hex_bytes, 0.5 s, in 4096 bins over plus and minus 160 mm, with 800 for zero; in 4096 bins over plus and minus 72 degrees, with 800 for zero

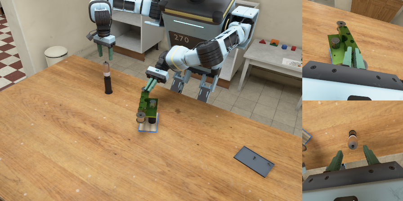R -231 620 1185, -1 100 0, -85 -1 53, 59. L 2 704 1000, -48 42 -77, -85 0 53, 8. Base. Camera 861, 2 61 79, 100 -3 0

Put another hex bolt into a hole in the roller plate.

80080080080080080076580B8017F98027F9804C9C800800800
